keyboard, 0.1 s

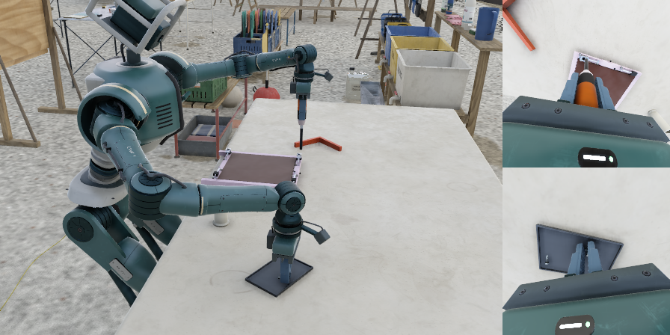R 87 723 988, 0 100 0, -25 0 -97, 8. L 180 542 1663, 0 100 1, -11 1 -99, 30. Base. Camera 738, 0 41 91, 100 -1 0

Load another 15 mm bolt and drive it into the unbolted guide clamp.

L> x30
